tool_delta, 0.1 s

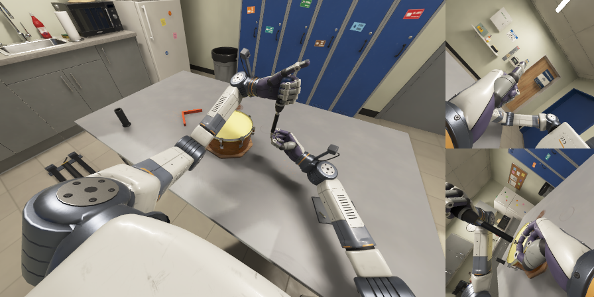R 182 397 428, -96 -15 22, 22 -1 97, 0, tips 18 41 106, 19 54 107, 7 45 63, -10 43 56, -22 42 51. L 184 189 373, 7 -15 -99, -98 19 -10, 0, tips 66 -95 80, 22 -40 72, 5 -38 71, -11 -36 69, -28 -39 71. Base. Head 32 48. Camera 564, 0 74 67, 100 0 0

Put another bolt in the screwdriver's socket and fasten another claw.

R500500500500500500501t500509497i504484484m500499501r500500500l501499501 L498500501500500500500t498499500i500500496m500499495r500498496l500500499 B500500500
